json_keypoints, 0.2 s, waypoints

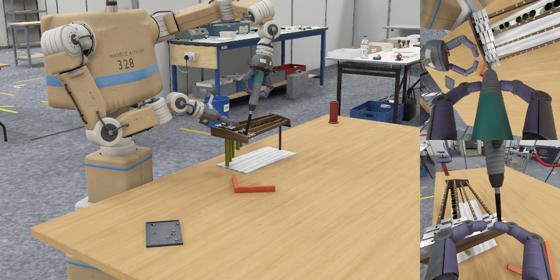R 402 152 181, 63 65 -42, 72 -70 0, 10, tips 0 -14 130, 0 13 130. L 452 199 271, -12 -33 -94, 56 76 -34, 24, tips 0 21 130, 0 -19 130. Base. Camera 1088 -1553 640, -40 87 -27, 91 41 -3
{"right": {"points": [325.9, 73.5, 230.4, 391.3, 162.1, 180.5, 412.8, 141.1, 180.6], "thumb": [0.0, -13.6, 130.1], "index": [0.0, 13.0, 130.2]}, "left": {"points": [466.0, 238.9, 383.5, 464.0, 215.7, 263.7, 439.5, 182.3, 278.7], "thumb": [0.0, 21.4, 129.7], "index": [0.0, -19.2, 129.9]}, "base": [0.0, 0.0, 0.000]}

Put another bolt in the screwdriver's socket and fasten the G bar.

{"right": {"points": [326.0, 72.7, 230.2, 391.4, 161.4, 180.4, 413.0, 140.4, 180.4], "index": [0.0, 13.1, 130.1]}, "left": {"points": [467.8, 240.7, 387.8, 461.1, 211.8, 270.6, 445.0, 190.0, 280.5], "thumb": [0.0, 8.4, 123.3], "index": [0.0, 1.7, 117.9]}}
